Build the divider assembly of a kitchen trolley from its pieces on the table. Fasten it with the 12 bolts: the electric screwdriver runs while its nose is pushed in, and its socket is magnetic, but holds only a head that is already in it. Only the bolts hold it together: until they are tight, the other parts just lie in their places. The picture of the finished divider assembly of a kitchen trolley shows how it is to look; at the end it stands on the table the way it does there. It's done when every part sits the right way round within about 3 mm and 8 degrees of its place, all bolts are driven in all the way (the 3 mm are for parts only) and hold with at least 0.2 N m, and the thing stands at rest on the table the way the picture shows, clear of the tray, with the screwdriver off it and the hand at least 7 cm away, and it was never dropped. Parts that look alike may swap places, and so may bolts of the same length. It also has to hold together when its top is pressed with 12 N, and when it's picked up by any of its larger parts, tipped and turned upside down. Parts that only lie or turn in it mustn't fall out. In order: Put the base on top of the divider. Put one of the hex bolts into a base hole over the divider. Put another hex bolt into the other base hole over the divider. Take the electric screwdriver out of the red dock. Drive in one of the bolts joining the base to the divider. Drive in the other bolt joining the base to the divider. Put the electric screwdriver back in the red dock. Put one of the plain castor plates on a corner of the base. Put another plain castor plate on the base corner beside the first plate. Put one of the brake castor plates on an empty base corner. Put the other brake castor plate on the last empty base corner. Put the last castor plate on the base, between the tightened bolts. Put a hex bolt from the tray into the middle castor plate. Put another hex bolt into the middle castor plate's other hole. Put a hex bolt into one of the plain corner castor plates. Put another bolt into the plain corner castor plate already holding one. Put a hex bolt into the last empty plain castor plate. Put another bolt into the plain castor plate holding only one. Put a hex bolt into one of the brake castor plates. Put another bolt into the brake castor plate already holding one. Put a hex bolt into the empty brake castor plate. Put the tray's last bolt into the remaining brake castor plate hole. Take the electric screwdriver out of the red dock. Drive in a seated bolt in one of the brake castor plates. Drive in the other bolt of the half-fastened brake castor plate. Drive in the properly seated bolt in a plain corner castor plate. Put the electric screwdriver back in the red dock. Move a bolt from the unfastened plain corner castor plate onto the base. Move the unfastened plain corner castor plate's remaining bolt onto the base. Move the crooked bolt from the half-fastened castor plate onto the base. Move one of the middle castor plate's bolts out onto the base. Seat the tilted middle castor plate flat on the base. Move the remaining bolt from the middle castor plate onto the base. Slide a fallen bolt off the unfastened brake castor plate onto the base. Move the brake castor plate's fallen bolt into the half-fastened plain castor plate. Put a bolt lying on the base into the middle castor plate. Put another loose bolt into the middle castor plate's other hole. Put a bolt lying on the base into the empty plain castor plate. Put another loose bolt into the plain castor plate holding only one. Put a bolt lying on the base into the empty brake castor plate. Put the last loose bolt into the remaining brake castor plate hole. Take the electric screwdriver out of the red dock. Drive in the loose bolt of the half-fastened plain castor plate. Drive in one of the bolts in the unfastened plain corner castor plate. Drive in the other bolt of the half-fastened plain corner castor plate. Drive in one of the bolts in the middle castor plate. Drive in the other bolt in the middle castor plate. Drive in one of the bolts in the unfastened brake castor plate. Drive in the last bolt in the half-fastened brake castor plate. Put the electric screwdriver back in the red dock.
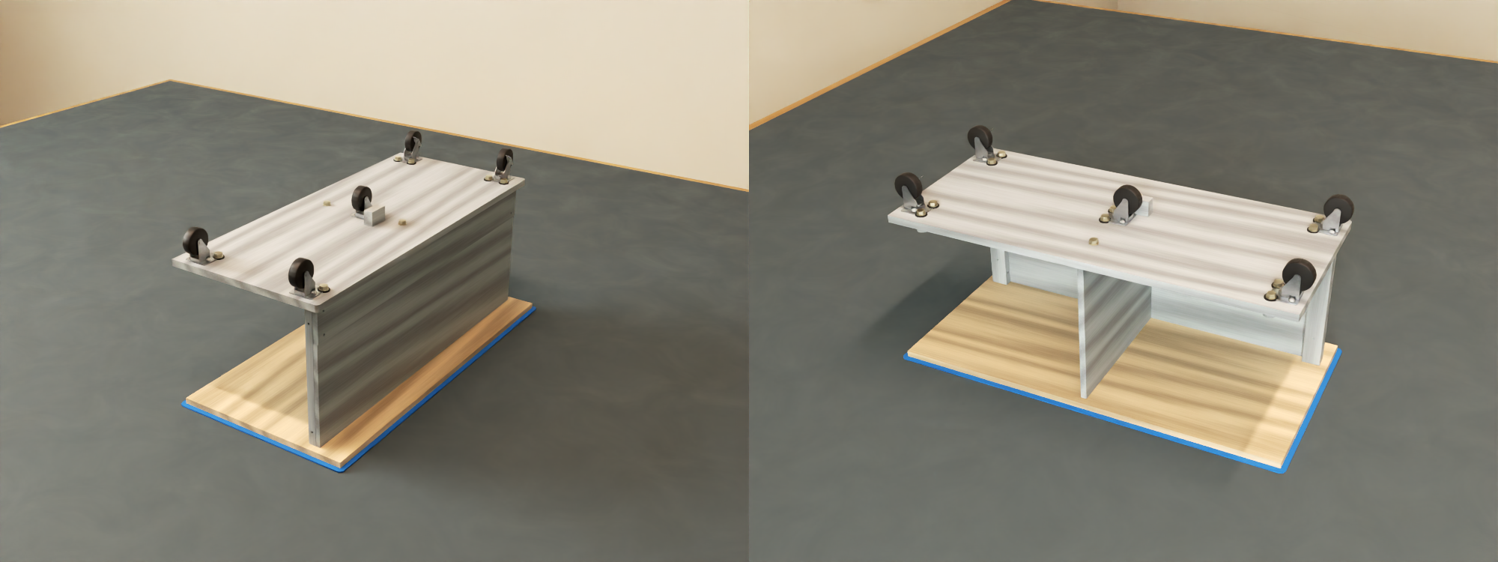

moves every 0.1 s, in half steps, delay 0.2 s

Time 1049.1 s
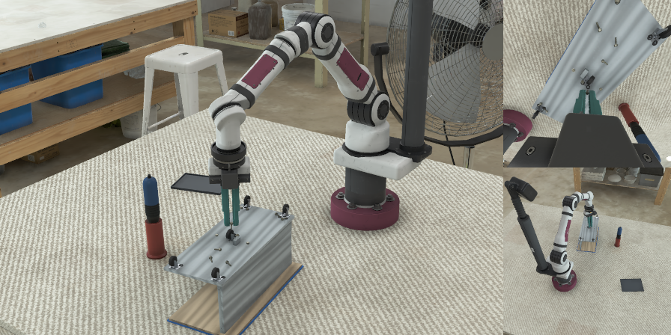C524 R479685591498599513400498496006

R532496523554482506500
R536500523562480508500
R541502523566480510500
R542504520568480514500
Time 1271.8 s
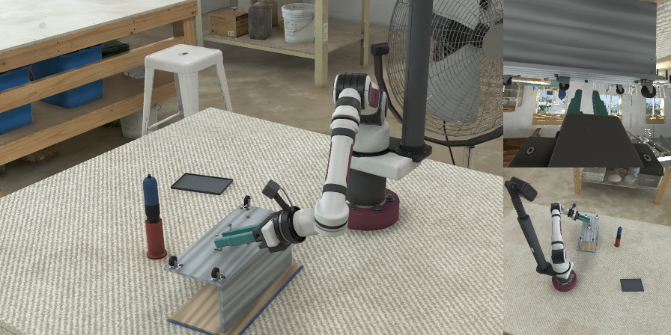C524 R473686574419540543453499412020

R497516506
R497520506500500500500
R497518506
R498512504
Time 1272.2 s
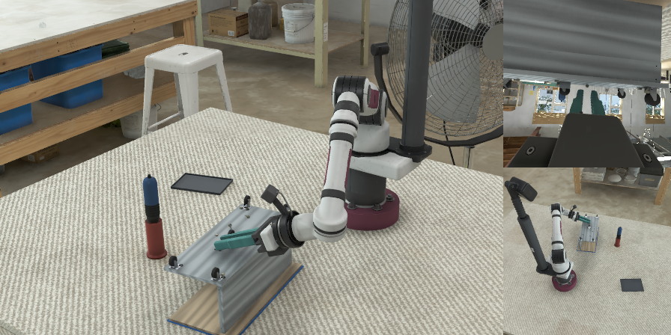C524 R473689575419539543453500412014

R498506501
R499504498
R499502498500500500503
hold
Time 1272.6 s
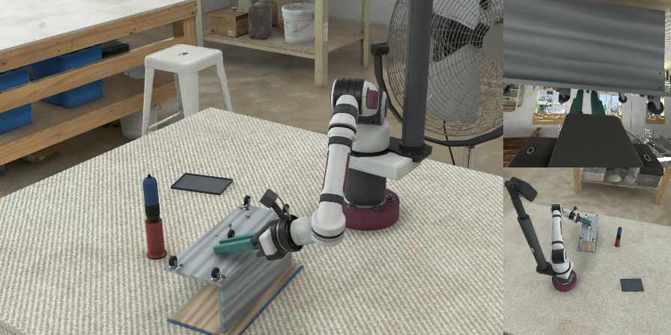C524 R472691576419539543453500412014

hold
R501502502500498500494
hold
hold
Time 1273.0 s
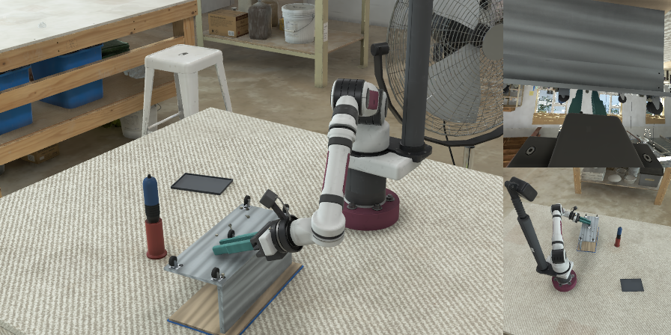C524 R472691576418539543453500412017

R500502500499500498496
R500502500499500498497
R500502500500500500497
hold
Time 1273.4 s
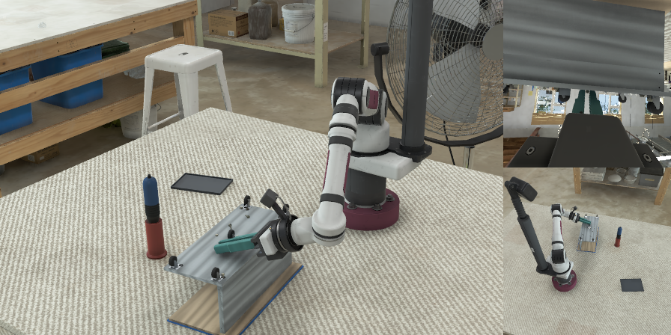C524 R472691576418539542454500411007

hold
hold
hold
hold
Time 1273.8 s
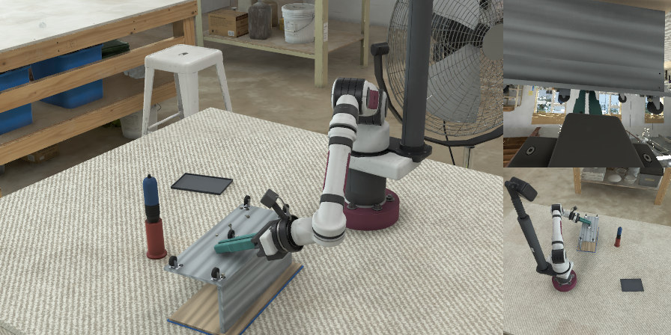C524 R472691576418539542454500411006

hold
hold
hold
hold
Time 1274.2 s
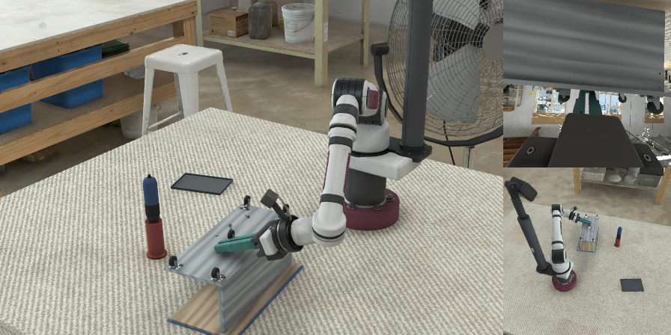C524 R472691576418539542454500411006

hold
hold
hold
hold
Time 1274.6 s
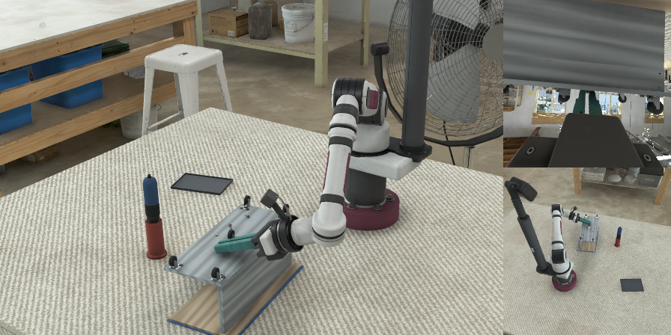C524 R472691576418539542454500411006

hold
hold
hold
hold
hold
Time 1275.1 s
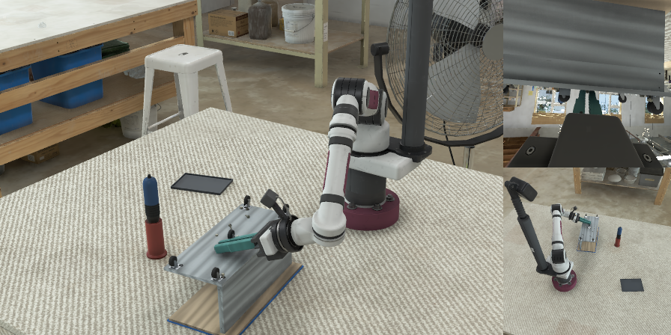C524 R472691576418539542454500411006

hold
hold
hold
hold
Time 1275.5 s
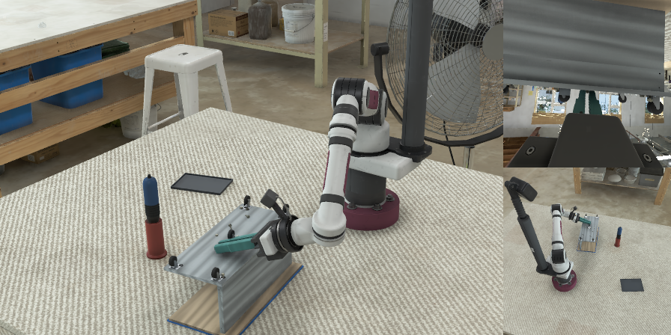C524 R472691576418539542454500411006

hold
hold
hold
R500500500
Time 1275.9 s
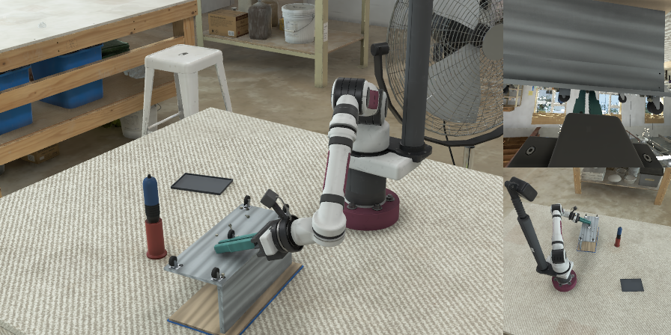C524 R472691576418539542454500411006

R500496500
R500490500499502498500
R499482498
R497476499496504498500
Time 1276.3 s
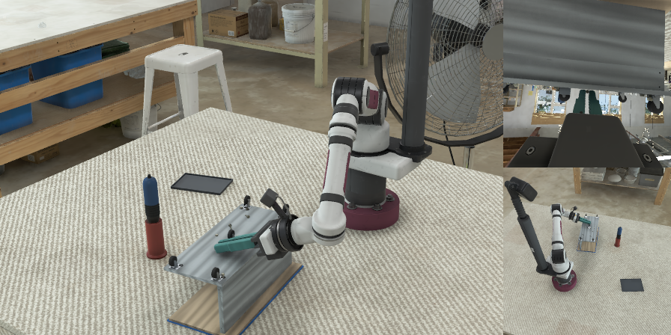C524 R472690576418539542454500411006

R493476500487510494500
R487478501480518489500
R481484499469526483500
R476492495461532481500
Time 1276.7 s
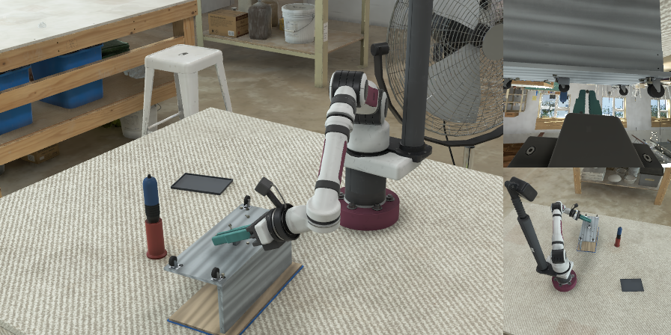C524 R471686576422545544449496414006

R473496493456536477500
R470496492454536476500
R470496492451536475500
R471496489451536475500
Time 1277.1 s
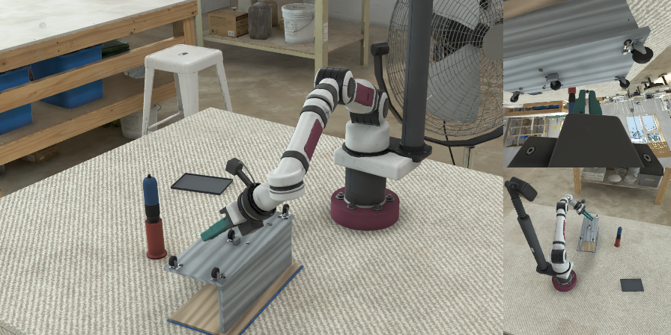C524 R466684575443569545428484432006

R471494486451534475500
R471494486451534475500
R471494486451534475500
R470494485451534475500
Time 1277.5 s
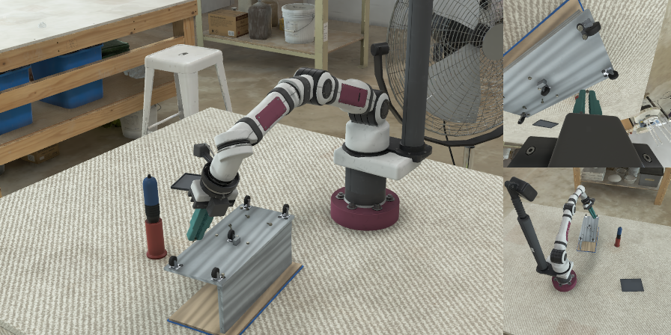C524 R460683572468590528410481460006

R469498483453532474500
R472502484456530477500
R478512485466524481500
R485520486475518484500
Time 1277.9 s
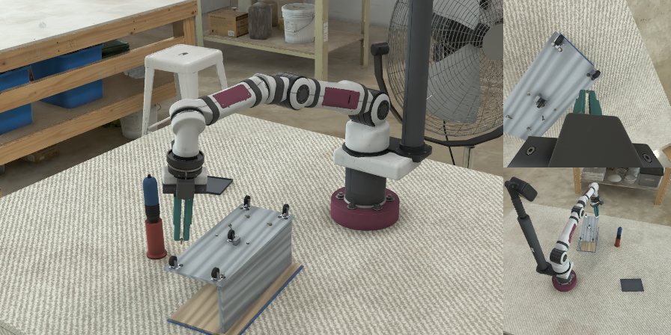C524 R454682569490600500401491489006

R491526489483510491500
R493528492491504496500
R497522495
R499514498
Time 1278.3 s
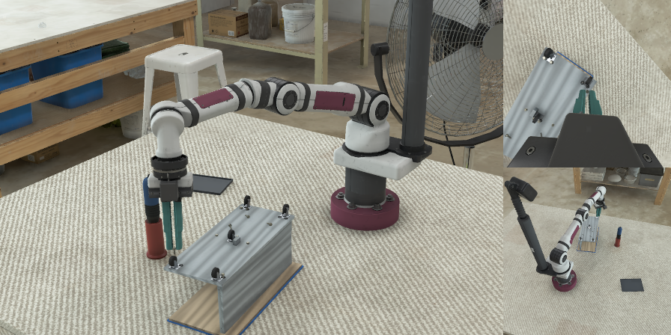C524 R451686566499599485400499501006

hold
hold
hold
hold
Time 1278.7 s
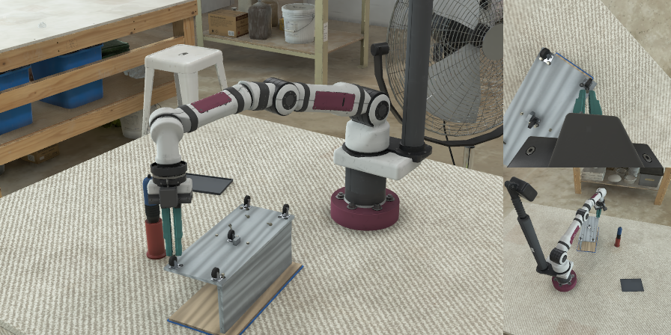C524 R451688566500599484400500501006

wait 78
R499502498
R499506498496502500500
R499508498
R500506500
R500504500
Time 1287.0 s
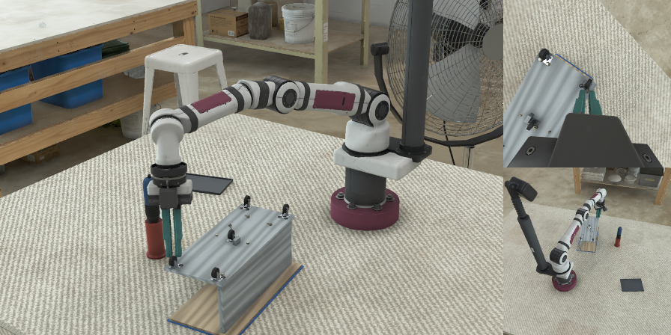C524 R451689565499598482400500501006

R500506500
R500506500
hold
hold
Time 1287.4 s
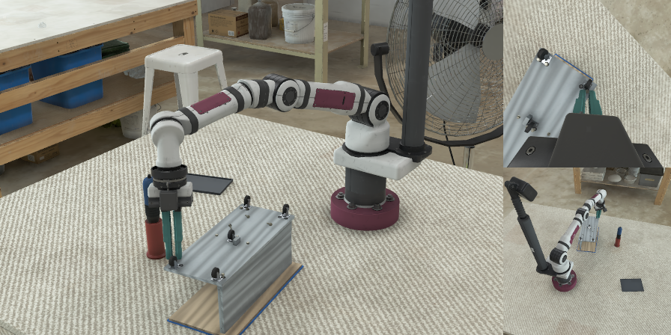C524 R451691565499598482400500502006

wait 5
R498502501
hold
R498502501
R500504500
R500504500
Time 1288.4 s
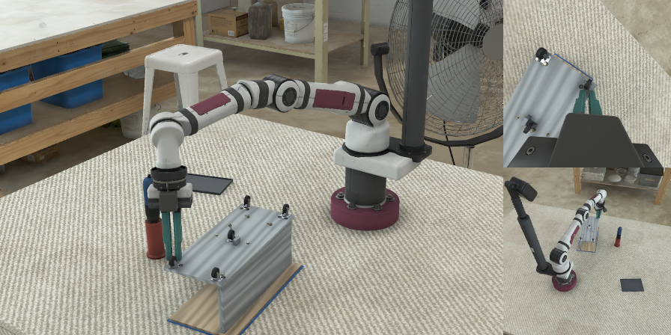C524 R451691565499598482400500502006

R500504500
hold
R500504500
hold
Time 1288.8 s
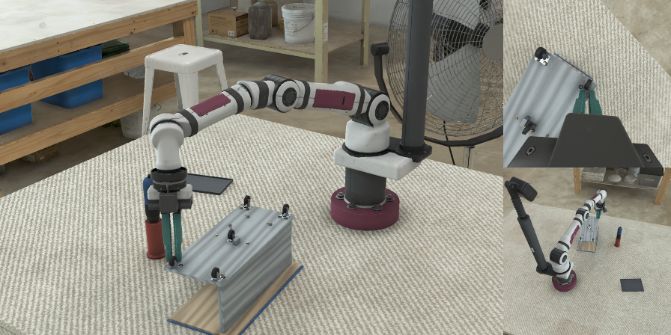C524 R451692565499598482400500502006

hold
hold
hold
hold
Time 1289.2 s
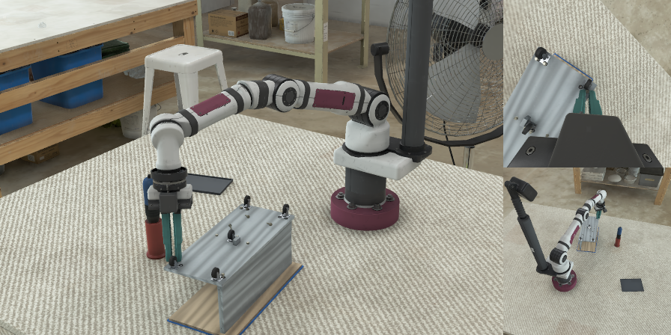C524 R451692565499598482400500502006

hold
hold
hold
hold
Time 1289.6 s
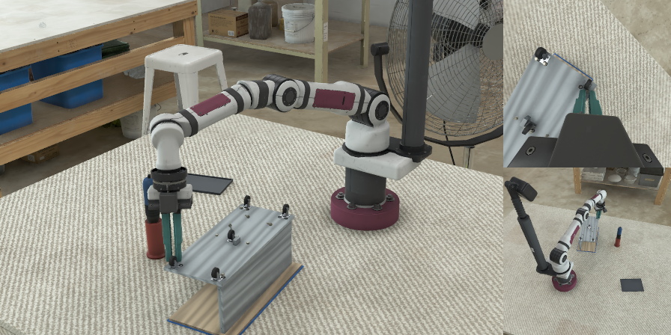C524 R451692565499598482400500502006

hold
hold
R502504499500504500500
R503504501500510500500
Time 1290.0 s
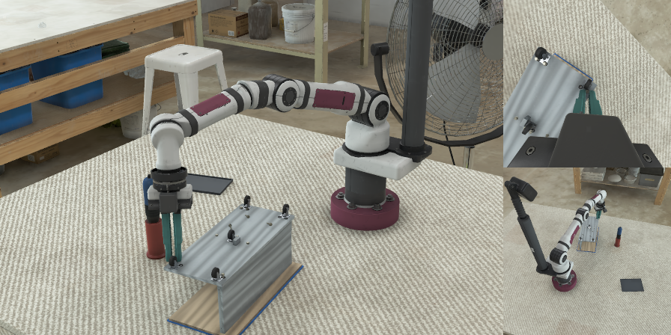C524 R451692565499598482400500502006

R503504501500514500500
R503504501500516500500
R503504498500518500500
R503504498500520500500
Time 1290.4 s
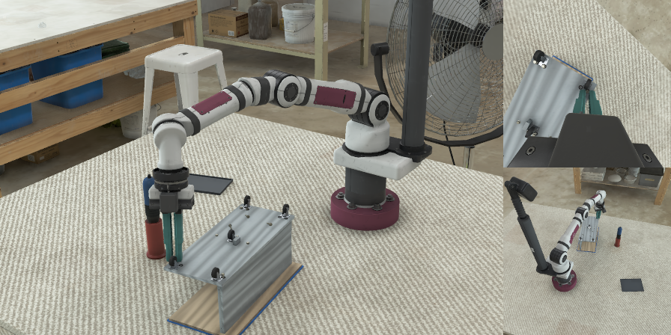C524 R451692565498598482400499509006

R502504499502520499500
R502502499502516499500
R500502500500508500500
hold
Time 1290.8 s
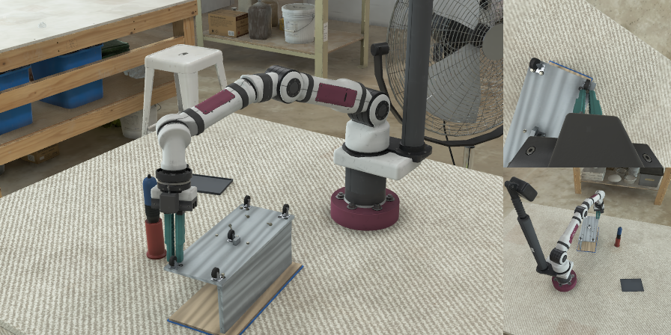C524 R451692565495598483403499523006

hold
hold
hold
hold
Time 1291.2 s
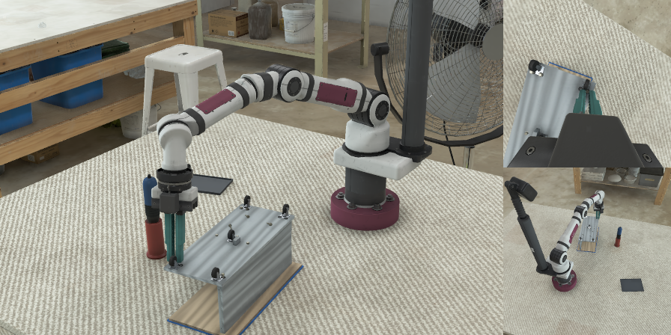C524 R451692565495598482403499525006

hold
hold
hold
hold
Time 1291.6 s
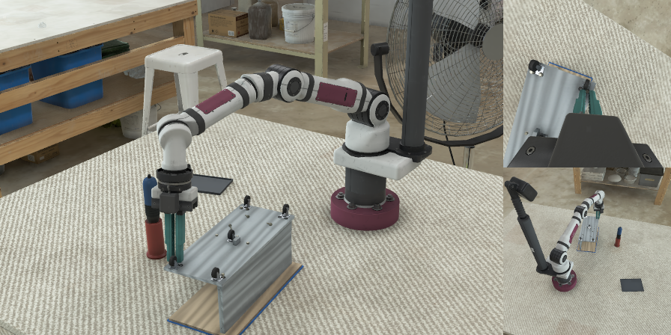C524 R451692565495598482403499525006

hold
hold
hold
hold
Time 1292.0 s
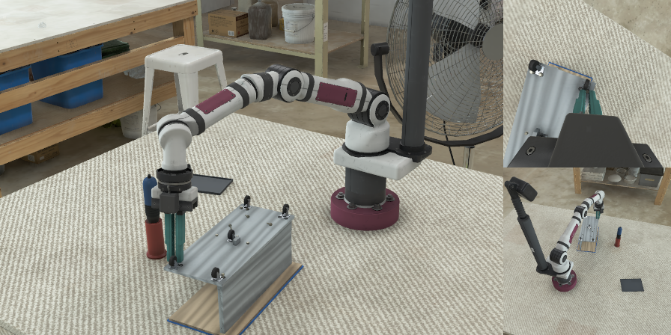C524 R451692565495598482403499525006

hold
hold
hold
hold
